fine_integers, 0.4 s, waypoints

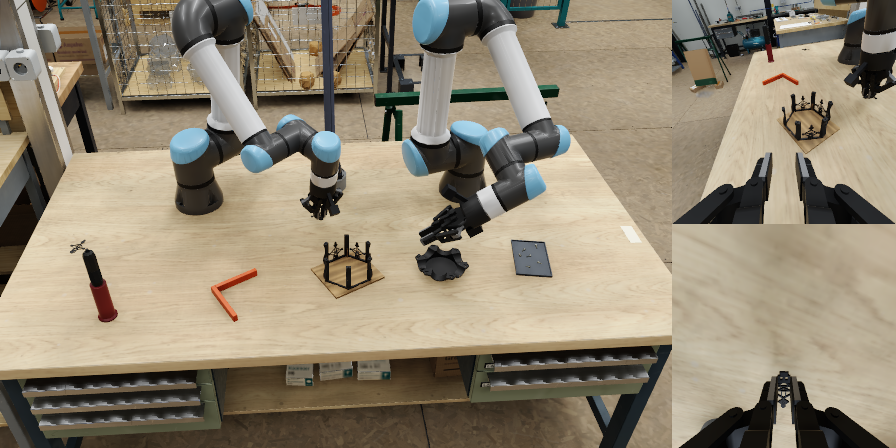R 209 -42 51, -26 -7 -96, 36 -93 -3, 13. L 502 220 182, -1 -84 -55, -99 8 -11, 25. Camera 1720 -78 1168, -79 4 -61, 6 100 -1
20886,-4220,5136,30364,5671,-4265,1280,50239,22044,18178,15136,-17521,9417,2530

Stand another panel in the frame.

23428,-5302,8086,33016,-1623,-3895,1006,44963,16256,18919,11983,-21262,11046,2530
